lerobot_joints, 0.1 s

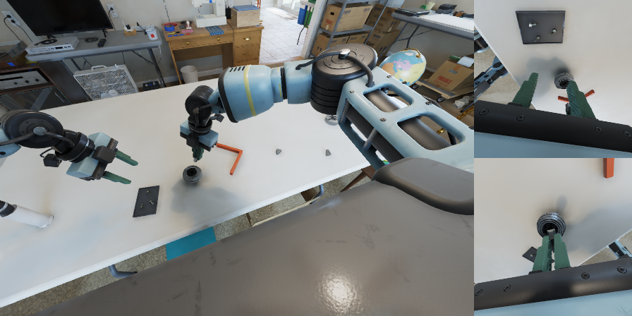R joints 117 15 -110 80 -74 59 105, 543 -12 132, -1 25 -97, -72 -67 -17, 6. L joints 127 46 -116 99 -68 58 110, 514 193 176, 0 -35 -94, 92 -38 14, 50. Torso joints 437. Base. Head -20 53. Camera 166 -25 580, 56 -21 -80, -34 -94 0
{"right_j1.pos": 117.3, "right_j2.pos": 15.0, "right_j3.pos": -110.4, "right_j4.pos": 79.6, "right_j5.pos": -74.0, "right_j6.pos": 59.1, "right_j7.pos": 105.5, "right_grip.pos": 6, "left_j1.pos": 126.8, "left_j2.pos": 45.8, "left_j3.pos": -115.9, "left_j4.pos": 99.0, "left_j5.pos": -67.8, "left_j6.pos": 57.8, "left_j7.pos": 109.9, "left_grip.pos": 45, "t1.pos": 437.1, "forward.pos": 0.0, "left.pos": 0.0, "turn_left.pos": 0.0, "pan.pos": -20.0, "tilt.pos": 53.1}

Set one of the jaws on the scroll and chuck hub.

{"right_j1.pos": 119.0, "right_j2.pos": 5.9, "right_j3.pos": -114.4, "right_j4.pos": 72.4, "right_j5.pos": -74.2, "right_j6.pos": 64.9, "right_j7.pos": 120.5, "right_grip.pos": 0, "left_j1.pos": 128.1, "left_j2.pos": 48.0, "left_j3.pos": -117.0, "left_j4.pos": 99.2, "left_j5.pos": -70.2, "left_j6.pos": 61.5, "left_j7.pos": 105.6, "left_grip.pos": 45, "t1.pos": 437.1, "forward.pos": 0.0, "left.pos": 0.0, "turn_left.pos": 0.0, "pan.pos": -20.0, "tilt.pos": 53.1}
